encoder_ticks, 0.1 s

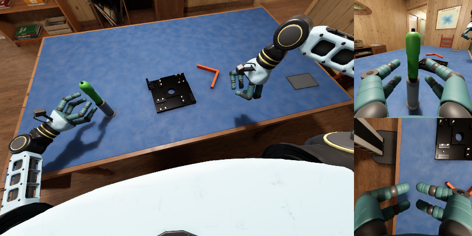R joints 41 88 -43 123 101 -82 28, 366 -303 951, -3 26 -97, 99 11 0, 9, tips 19 -13 109, 19 13 109, -19 13 109, -19 -13 109. L joints -14 31 14 97 124 -60 -2, 476 271 916, 63 -78 0, -78 -63 0, 49, tips 19 33 130, 19 -33 131, -19 -33 131, -19 34 131. Torso joints 690. Base. Camera 113 -14 1369, 43 -10 -90, -22 -97 0
2516,3050,1557,3453,3195,1118,2362,9,19,-13,109,19,13,109,-19,13,109,-19,-13,109,1884,2406,2205,3147,3460,1371,2025,49,19,33,130,19,-33,131,-19,-33,131,-19,34,131,690,0,0,2048

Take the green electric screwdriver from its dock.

2516,3051,1557,3453,3196,1118,2362,9,19,-12,109,19,12,109,-19,13,109,-19,-13,109,1920,2397,2163,3148,3434,1406,2042,53,19,36,131,19,-37,131,-19,-36,131,-19,36,131,690,0,0,2048
